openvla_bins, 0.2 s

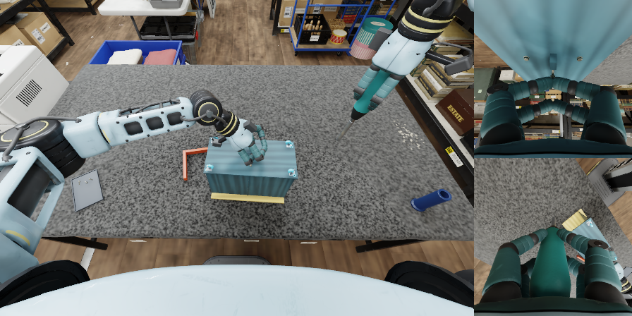R 288 -132 417, 1 51 86, -71 61 -35, 12, tips 19 -15 129, 19 13 129, -19 7 128, -19 -8 128. L 76 -20 563, 67 43 60, 7 -85 53, 0, tips 19 5 109, 19 -6 109, -19 -6 109, -19 6 109. Base. Head 0 58. Camera 1443, 0 -53 -85

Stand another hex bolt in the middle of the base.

128 128 128 128 128 128 0 128 128 128 128 128 127 128 128 128 128 128 128 128 128 129 128 128 128 0 128 128 128 128 128 128 128 128 128 128 128 128 128 128 128 128 128
